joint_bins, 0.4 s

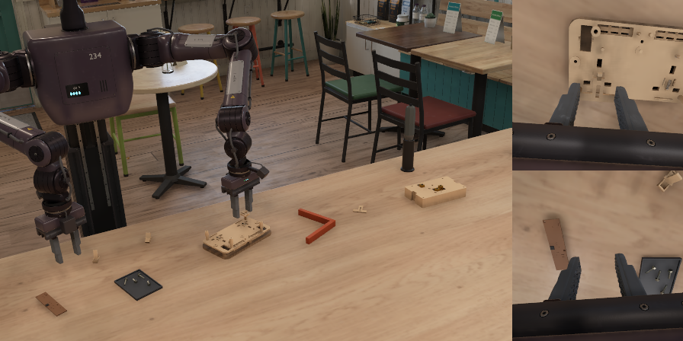R joints 91 29 -109 74 -72 6 114, 562 -181 872, 0 0 -100, -37 93 0, 40. L joints 97 50 -126 88 -59 6 -31, 499 324 829, 0 0 -100, 36 -93 0, 41. Torso joints 743. Base. Camera 1964 -264 1662, -84 37 -41, 42 90 -5

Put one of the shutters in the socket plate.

128 128 128 128 128 128 128 94 125 128 127 127 132 126 126 71 128 128 128 128
